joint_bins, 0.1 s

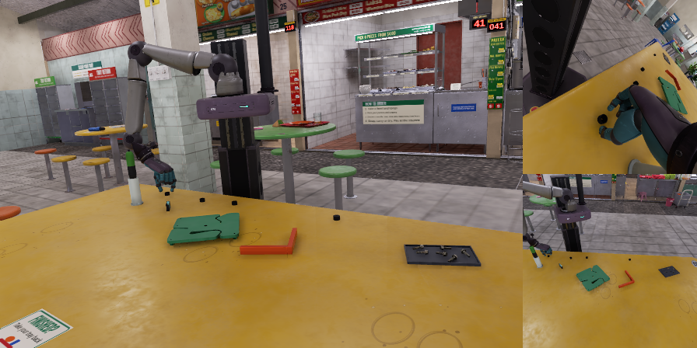R joints 94 75 15 98 -8 45 -158, 128 -271 28, 1 0 -100, 17 98 1, 21, tips 15 22 124, 15 72 125, 6 44 74, -10 40 66, -21 39 59. Torso joints 825. Base. Camera 1673 361 421, -96 -15 -22, -13 99 -8

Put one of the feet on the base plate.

126 129 127 127 128 127 129 56 128 128 128 128 128 128 128 128 128 128 128 128 128 128 128 128 128 128 128
